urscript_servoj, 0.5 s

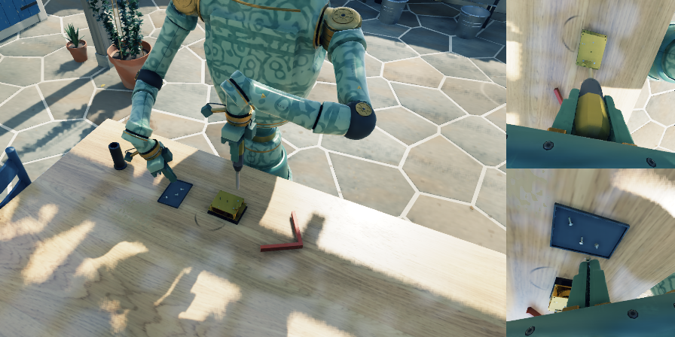R joints 29 25 -36 89 93 -113 -54, 412 -148 77, -15 35 -92, -83 -55 -7, 2. L joints 77 29 -77 113 121 -124 34, 397 88 279, 0 -1 -100, -100 0 0, 31. Torso joints 399. Base. Camera 1056 404 983, -64 -26 -72, -41 91 3
servoj([0.5023, 0.4359, -0.6241, 1.5583, 1.6198, -1.9686, -0.9440]) # right
rq_move(251) # right
servoj([1.3487, 0.5011, -1.3354, 1.9664, 2.1181, -2.1666, 0.5960]) # left
rq_move(184) # left
set_torso([0.399])
set_base([0.000, 0.000, 0.0000])

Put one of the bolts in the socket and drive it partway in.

servoj([0.4426, 0.4550, -0.5070, 1.5136, 1.8127, -1.8520, -0.5416]) # right
rq_move(255) # right
servoj([1.3491, 0.5013, -1.3354, 1.9669, 2.1189, -2.1667, 0.5966]) # left
rq_move(255) # left
